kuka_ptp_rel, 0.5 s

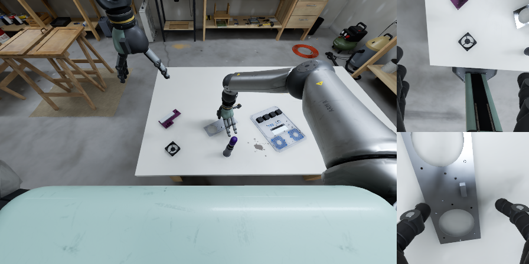R joints 86 14 -126 65 -56 12 -61, 595 -160 64, -5 -2 -100, -90 -43 5, 76, tips 0 -48 145, 23 102 130, 0 46 146, -23 103 129. L joints 132 31 -116 98 -83 35 -118, 528 188 467, 0 0 -100, 0 -100 0, 126, tips 0 76 145, 23 -74 147, 0 -74 147, -23 -74 147. Torso joints 821. Base. Head 0 60. Camera 123 1 770, 49 0 -87, 0 -100 0

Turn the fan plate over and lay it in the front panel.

R: PTP_REL {A1 -5.86, A2 -0.92, A3 0.44, A4 -5.90, A5 2.46, A6 -1.72, A7 -6.10}
R: GRIP(37.6)
R: SET_thumb({thumb_x 0.0, thumb_y 13.8, thumb_z -13.1})
R: SET_middle({middle_x 0.0, middle_y -17.4, middle_z -13.0})
L: PTP_REL {A1 -0.13, A2 0.12, A3 -0.01, A4 0.16, A5 0.13, A6 -0.17, A7 0.11}
SET_torso({t1 1.5})
